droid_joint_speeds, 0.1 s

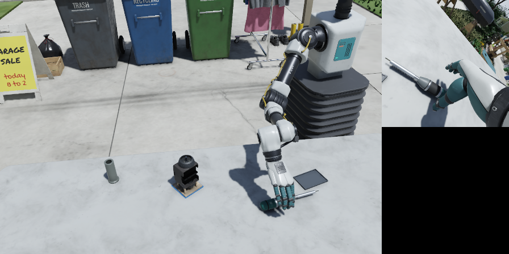R joints 39 40 67 45 -71 -21, 578 -525 833, 0 -1 -100, 100 9 0, 96, tips 15 -12 123, 21 106 124, 4 106 126, -13 107 121, -28 101 104. Torso joints 288. Base. Camera 1325 -998 1750, -80 16 -58, 24 97 -6

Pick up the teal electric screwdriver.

[-0.04, 0.01, 0.03, 0.02, 0.02, 0.01, 0.00, -0.002, 0.045, 0.008, -0.001, -0.052, 0.010, 0.000, -0.053, -0.010, -0.002, -0.065, -0.004, 0.005, -0.083, 0.046, 0.000, 0.000, 0.000, 0.00]
